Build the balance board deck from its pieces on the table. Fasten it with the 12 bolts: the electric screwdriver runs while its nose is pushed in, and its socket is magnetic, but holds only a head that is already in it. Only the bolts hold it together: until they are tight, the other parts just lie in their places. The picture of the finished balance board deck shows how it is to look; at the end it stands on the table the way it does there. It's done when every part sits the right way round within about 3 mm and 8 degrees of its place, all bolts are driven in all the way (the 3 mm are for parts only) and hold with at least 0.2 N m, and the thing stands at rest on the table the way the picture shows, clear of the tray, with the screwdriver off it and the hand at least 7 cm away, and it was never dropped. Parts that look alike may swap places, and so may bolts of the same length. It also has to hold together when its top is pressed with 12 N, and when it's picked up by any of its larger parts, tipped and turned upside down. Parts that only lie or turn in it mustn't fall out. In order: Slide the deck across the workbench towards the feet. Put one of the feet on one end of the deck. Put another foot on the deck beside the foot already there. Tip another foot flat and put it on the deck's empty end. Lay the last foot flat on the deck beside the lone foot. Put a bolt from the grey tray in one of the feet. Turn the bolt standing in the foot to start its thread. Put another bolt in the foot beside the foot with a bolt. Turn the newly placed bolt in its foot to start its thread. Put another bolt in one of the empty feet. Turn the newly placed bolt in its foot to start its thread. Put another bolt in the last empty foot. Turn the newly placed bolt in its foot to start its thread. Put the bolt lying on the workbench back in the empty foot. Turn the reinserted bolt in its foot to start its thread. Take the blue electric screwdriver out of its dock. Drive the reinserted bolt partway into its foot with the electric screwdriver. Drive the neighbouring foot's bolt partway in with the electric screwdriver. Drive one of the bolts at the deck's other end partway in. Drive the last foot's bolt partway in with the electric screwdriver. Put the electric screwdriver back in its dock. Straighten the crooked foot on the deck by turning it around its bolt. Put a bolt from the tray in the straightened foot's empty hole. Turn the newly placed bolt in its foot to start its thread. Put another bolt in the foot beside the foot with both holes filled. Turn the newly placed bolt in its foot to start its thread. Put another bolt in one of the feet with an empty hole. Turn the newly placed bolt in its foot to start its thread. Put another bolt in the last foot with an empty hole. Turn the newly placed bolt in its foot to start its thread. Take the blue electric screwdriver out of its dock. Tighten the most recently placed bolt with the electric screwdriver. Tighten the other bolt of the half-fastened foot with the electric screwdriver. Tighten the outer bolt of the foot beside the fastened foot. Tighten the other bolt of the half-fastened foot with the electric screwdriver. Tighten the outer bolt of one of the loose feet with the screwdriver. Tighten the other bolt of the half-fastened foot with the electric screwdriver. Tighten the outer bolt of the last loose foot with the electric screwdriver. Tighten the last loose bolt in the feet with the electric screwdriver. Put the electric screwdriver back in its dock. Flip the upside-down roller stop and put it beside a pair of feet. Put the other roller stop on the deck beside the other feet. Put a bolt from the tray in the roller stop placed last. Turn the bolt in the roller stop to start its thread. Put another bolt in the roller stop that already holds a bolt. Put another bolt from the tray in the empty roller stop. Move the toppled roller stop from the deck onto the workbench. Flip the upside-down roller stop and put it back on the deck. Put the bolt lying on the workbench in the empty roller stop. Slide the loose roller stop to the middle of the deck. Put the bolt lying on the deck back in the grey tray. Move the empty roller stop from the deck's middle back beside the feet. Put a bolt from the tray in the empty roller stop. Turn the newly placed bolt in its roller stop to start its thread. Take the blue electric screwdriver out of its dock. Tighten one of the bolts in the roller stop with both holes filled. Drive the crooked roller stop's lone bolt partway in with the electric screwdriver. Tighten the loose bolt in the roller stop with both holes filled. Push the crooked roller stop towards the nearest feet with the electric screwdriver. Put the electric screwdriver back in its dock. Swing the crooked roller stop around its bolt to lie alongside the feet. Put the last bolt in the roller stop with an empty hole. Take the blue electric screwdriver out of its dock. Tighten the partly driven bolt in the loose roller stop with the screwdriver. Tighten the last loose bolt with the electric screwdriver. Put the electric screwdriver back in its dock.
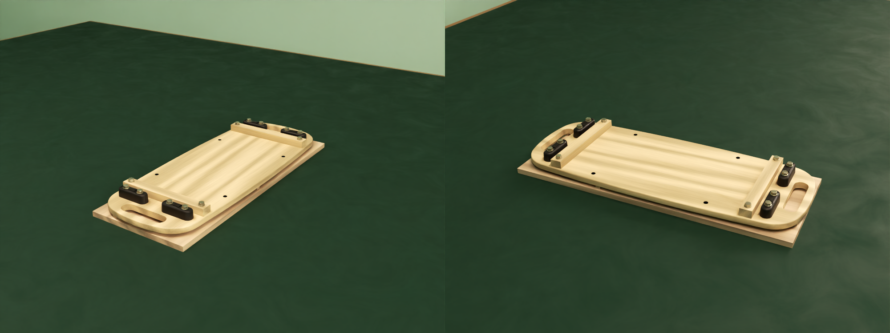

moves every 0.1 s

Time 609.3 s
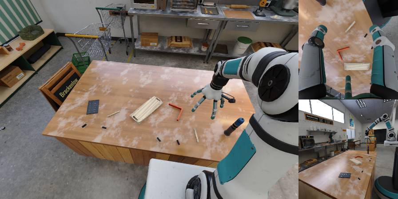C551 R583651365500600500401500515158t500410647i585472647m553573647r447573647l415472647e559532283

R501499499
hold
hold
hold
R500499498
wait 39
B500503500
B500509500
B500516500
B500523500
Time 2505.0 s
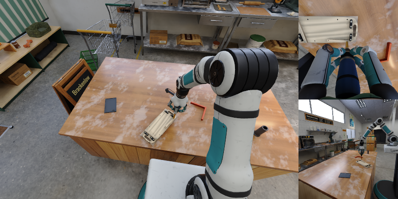C551 R547682377501600503600499491028t500474646i521491645m513515646r489517646l477493646e549544306

R501500499t498531479l542508466
R500501499t498531479m478471473r521468471l543507465
R500500500500500499500t498531479i464512471
R500500500t498531479r520468471l542506466
R500500500500500500500t498531479
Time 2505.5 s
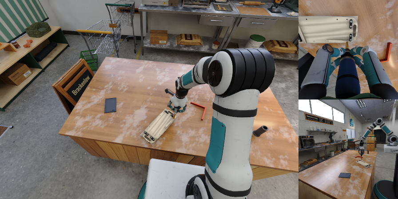C551 R547683377503600502600498491028t500474646i521492645m513515646r488517646l477493646e548545307

Rt498531479l542506467
R501500500t498531479m478471473
R500500500t498531479
R500500500t498531479i464512471l541506468
Rt498531479
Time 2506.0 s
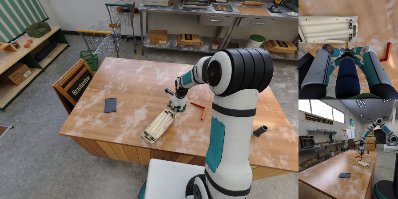C551 R547683377503600502600498491028t500474646i521492645m512515646r488517646l477493646e548545308

Rt498531479r521467471l542505468
Rt498531479m478471473l542505467
Rt498531479
Rt498531479m478471473l541506468
Rt498531479l541508468
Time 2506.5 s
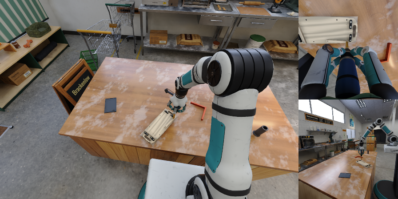C551 R547683378503600502600498491028t500474646i521494645m511516646r486516646l477490646e548545308

Rt498531479r523469470l540509468
Rt498531479i464509471m480470473
R501499499t498531479
Rt498531479l541510467
Rt498531479i463509471
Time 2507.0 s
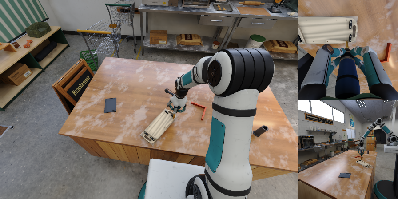C551 R547683378502600503600498491028t500474646i521493645m511516646r487516646l477491646e548545307

Rt498531479
Rt498531479
Rt498531479
Rt498531479
Rt498531479
Rt498531479
Rt498531479l541510467
Rt498531479i463509471m480470473
Rt498531479
Rt498531479
Rt498531479l541510467
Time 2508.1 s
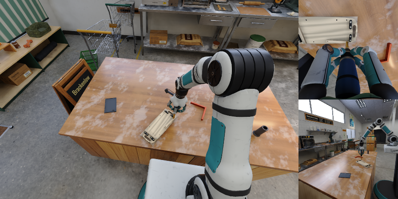C551 R547683378502600503600498491028t500474646i521493645m512516646r487516646l477492646e548545307

Rt498531479i463509471
Rt498531479
Rt498531479l542509466
Rt498531479m478471473l543508465
Rt498531479i464511471
Rt498531479l542507466
Rt498531479m477472473l542507467
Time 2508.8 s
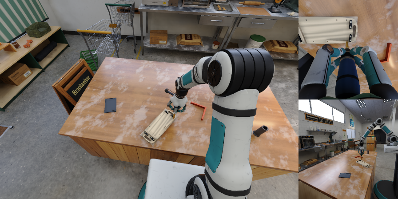C551 R547683377502600503600498491028t500474646i521491645m513515646r489517646l477493646e548545307

Rt498531479
Rt498531479i464512471l542507466
Rt498531479r520467470
Rt498531479
Rt498531479l542506467
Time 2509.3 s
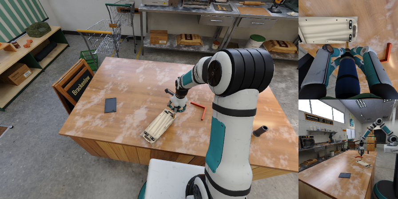C551 R547683378502600503600498491028t500474646i521492645m512515646r488517646l477492646e548545307

Rt498531479
Rt498531479l541507468
Rt498531479m479470473l540509469
Rt498531479i463509471r523469470l540510469
Rt498531479
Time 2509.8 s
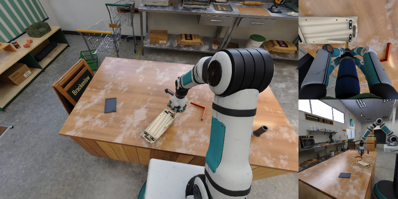C551 R547683378502600503600498491028t500474646i521493645m511516646r487516646l477491646e548545307

Rt498531479l540510468
Rt498531479l541510467
Rt498531479i463509471
Rt498531479
Rt498531479m480470472l540510468
Rt498531479
Rt498531479
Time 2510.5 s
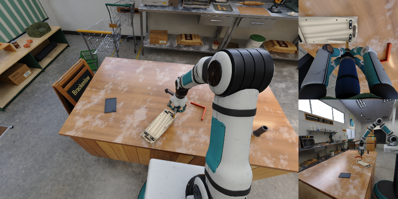C551 R547683378502600503600498491028t500474646i521493645m511516646r487516646l477491646e548545307

Rt498531479i463509471m479470473l541511467
Rt498531479
Rt498531479l541510467
Rt498531479
Rt498531479l542508466
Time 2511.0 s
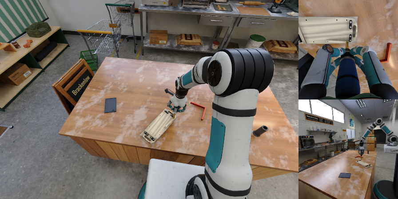C551 R547683378502600503600498491028t500474646i521491645m513515646r489517646l477493646e548545307

Rt498531479
Rt498531479l542507466
Rt498531479i464511471
Rt498531479r520467470
Rt498531479
Rt498531479
Rt498531479m477472473l542507467
Rt498531479i464512471
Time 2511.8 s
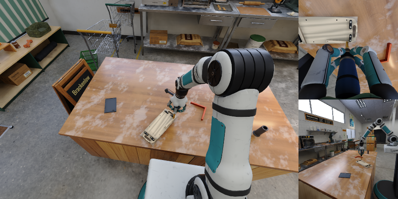C551 R547683378502600503600498491028t500474646i521492645m513515646r488517646l477493646e548545307

R501500499t498531479l542506467
R501501499t498531479
R501503499t498531479l541507468
R501504499t498531479i464509471l540510469
R501504499t498531479
